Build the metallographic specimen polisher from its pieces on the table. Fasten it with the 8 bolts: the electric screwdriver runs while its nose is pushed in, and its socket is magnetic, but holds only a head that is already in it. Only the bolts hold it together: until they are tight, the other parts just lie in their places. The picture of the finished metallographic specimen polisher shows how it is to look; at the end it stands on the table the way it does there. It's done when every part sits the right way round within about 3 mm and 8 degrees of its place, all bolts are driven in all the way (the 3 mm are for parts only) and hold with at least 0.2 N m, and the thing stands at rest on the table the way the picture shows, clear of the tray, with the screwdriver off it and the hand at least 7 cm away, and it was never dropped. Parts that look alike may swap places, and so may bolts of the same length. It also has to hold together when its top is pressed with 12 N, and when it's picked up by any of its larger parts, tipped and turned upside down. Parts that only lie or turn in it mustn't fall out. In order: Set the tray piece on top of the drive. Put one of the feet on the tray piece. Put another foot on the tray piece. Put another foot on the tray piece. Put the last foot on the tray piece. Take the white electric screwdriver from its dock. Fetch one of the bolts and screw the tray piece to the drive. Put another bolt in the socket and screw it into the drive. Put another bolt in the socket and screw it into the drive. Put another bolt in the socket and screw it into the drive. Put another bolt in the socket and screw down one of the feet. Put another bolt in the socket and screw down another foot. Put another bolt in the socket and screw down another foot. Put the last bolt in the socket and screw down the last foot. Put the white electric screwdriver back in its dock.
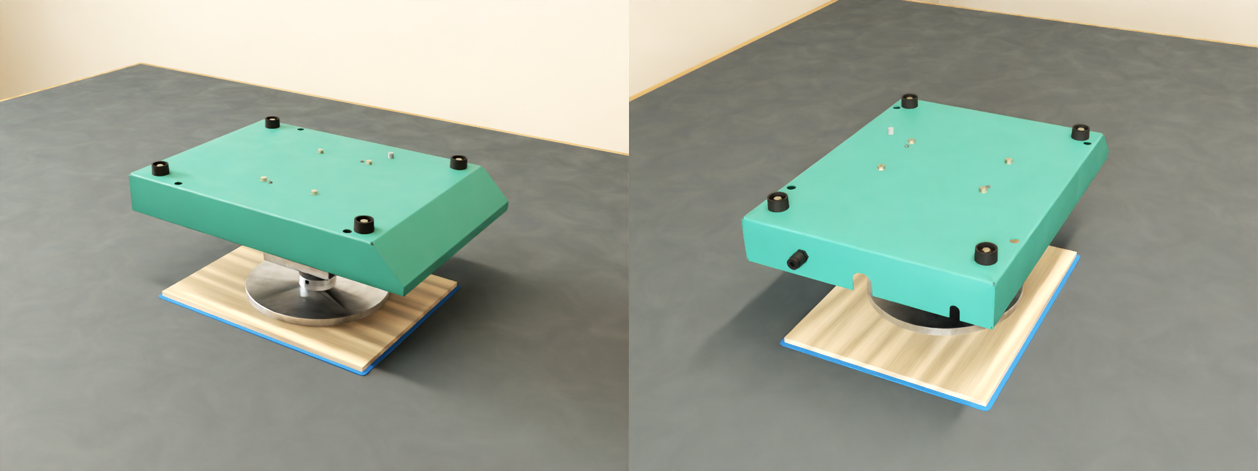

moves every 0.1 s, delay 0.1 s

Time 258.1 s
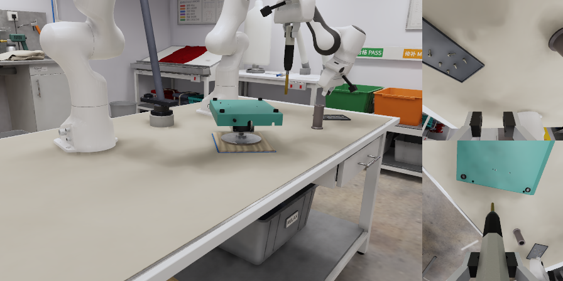C516 R565497550500600500471500596028e453441507 L627557635474594522433499426024e553431648

L512510521493508493500e509499527
L509507515494506495500e509500532
L508505513494505495500e508501532
L508505514494505495500e507502533
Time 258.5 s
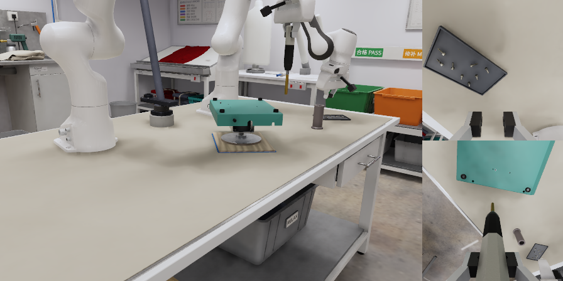C516 R565497550500600500471500596028e453441507 L633561645486598515424499435024e556431658

L509506515494505495500e508504537
L510508517493506496500e509507543
L511507518492506495500e508510546
L510506515493505496500e506510541
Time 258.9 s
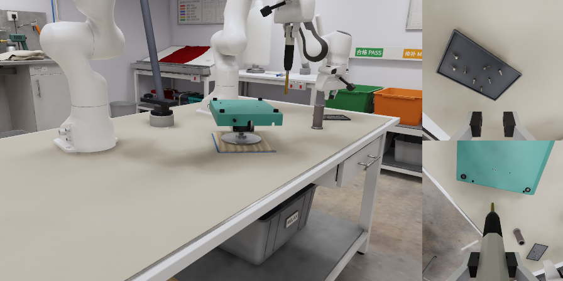C516 R565497550500600500471500596028e453441507 L636564650493599509420500440024e559433673

L508505511495504497500e504509531
L505504507497503498500
L502503505498502498500e501504513
L501502502
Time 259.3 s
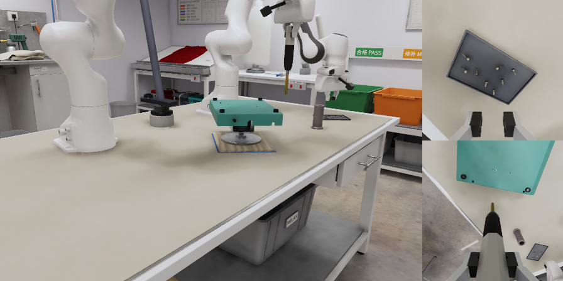C516 R565497550500600500471500596028e453441507 L640566656499600502415500447024e561436686

L500501502e500503509
L500500501499500500500
L500500501
hold
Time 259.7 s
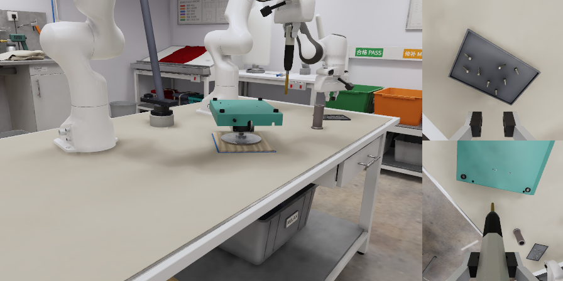C516 R565497550500600500471500596028e453441507 L640567657500600500415500448024e561437690

hold
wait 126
L499501500500499500485
L497504498500496500500
L495507495501493500500e504503502
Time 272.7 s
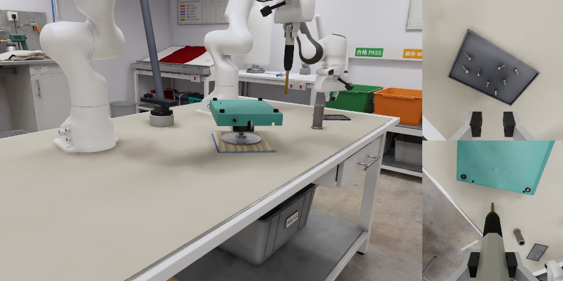C516 R565497550500600500471500596028e453441507 L640567657500600500415500447020e561437690

L492511492501488501500
L491515490501485501500
L490516488501484501500
L490516488501483502500
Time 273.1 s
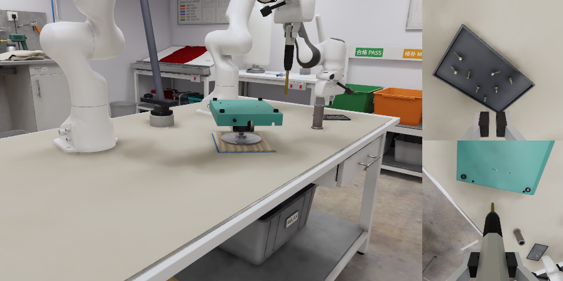C516 R565497550500600500471500596028e453441507 L637571654499600501425500434008e564439689

L490515488502483502500e510506495
L491514489502485501500
L494510492501490500500
L496506495500495500500
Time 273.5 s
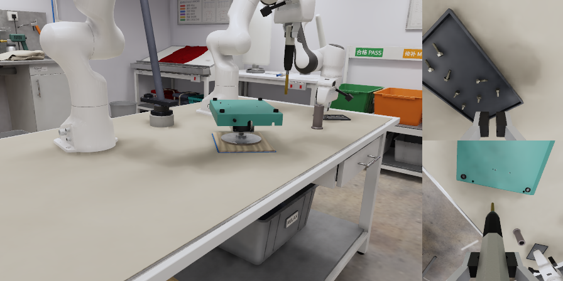C516 R565497550500600500471500596028e453441507 L633578649496600503445500417008e568441686

L498503497500497500500
hold
L499500500
hold
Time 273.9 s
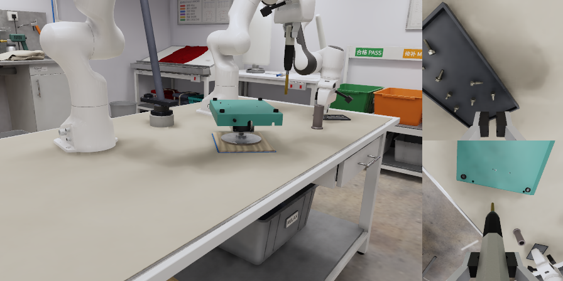C516 R565497550500600500471500596028e453441507 L632579648496600503448500415008e569442685

L500500500
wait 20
L500504500
L500509499500502501500
L499512499
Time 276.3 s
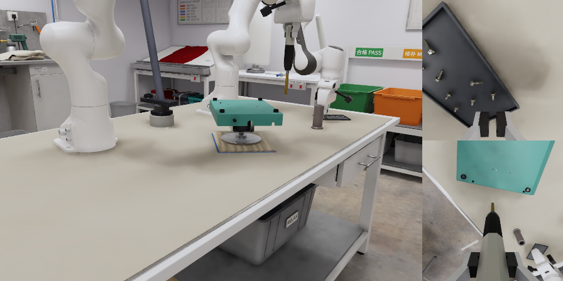C516 R565497550500600500471500596028e453441507 L632580648496600503448500415008e570442685

L500511500
L500508500
L500505500
L500503501
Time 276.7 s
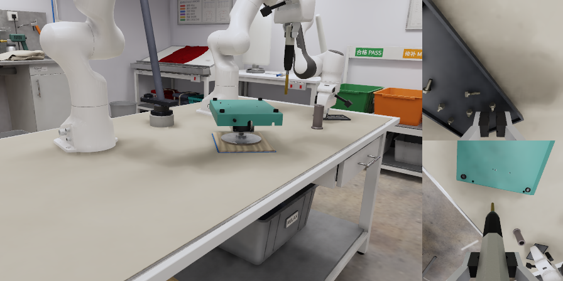C516 R565497550500600500471500596028e453441507 L632584648495600503446500416008e573445686

hold
L500501499
hold
hold
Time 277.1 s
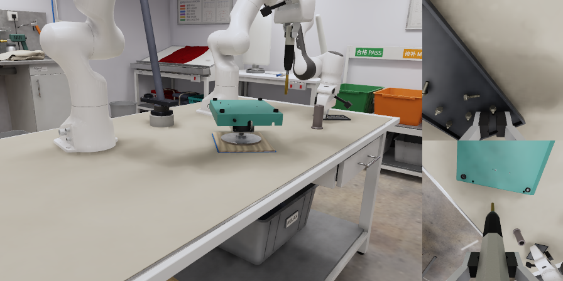C516 R565497550500600500471500596028e453441507 L632585648495600503446500416008e573446686

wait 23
L500500500500501500497
hold
hold
hold
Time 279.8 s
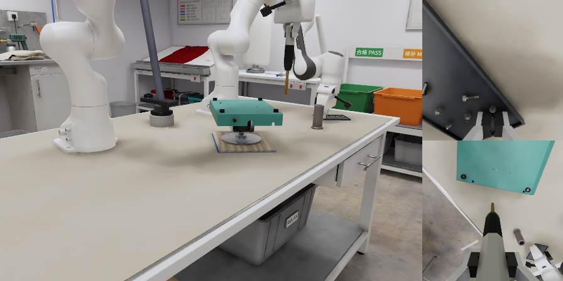C516 R565497550500600500471500596028e453441507 L632585648495600503446500416003e573446686

L500498500
L500490500500499500500
L500481500500497500500
L498482497500491501500
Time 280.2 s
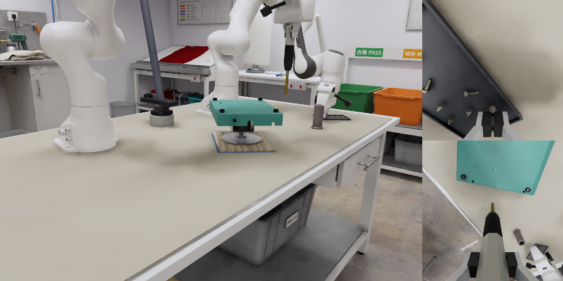C516 R565497550500600500471500596028e453441507 L632584648495600503446500416002e572445686

L495489494501485503500
L493493493502482503500
L493493494502482503500
L491493493502482503500
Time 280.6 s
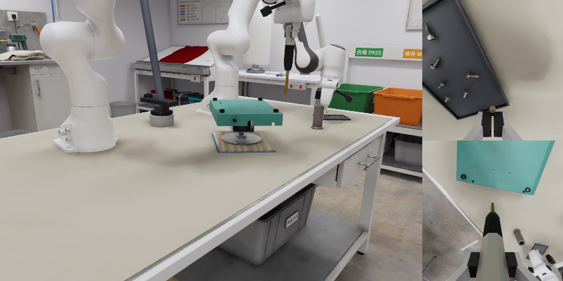C516 R565497550500600500471500596028e453441507 L630578645491600503466500406002e568441683

L491493492502482504500
L492493492502483504500
L493494493501482503500
L493494493501482503500
